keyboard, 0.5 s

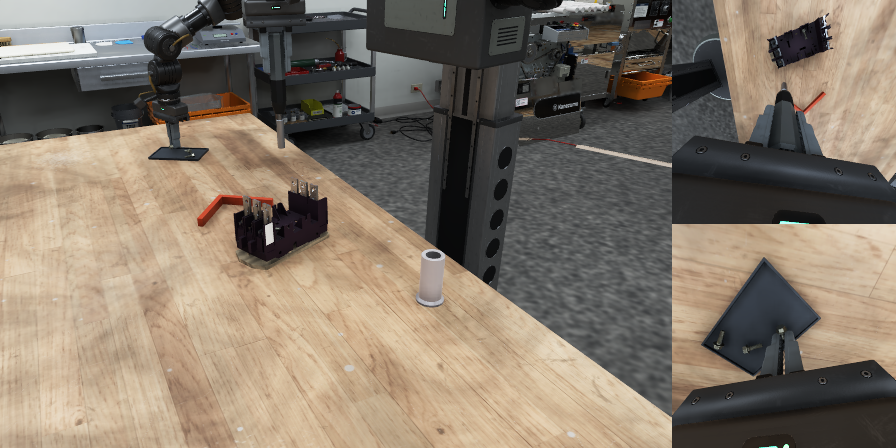R -478 515 1583, 0 100 0, -77 0 64, 5. L -115 203 1099, 0 100 0, -96 0 -28, 29. Base. Camera 540, 0 44 90, 100 1 0

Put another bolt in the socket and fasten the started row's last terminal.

R> d37 r29 s44 k8 q5 l1 x5 L> x29
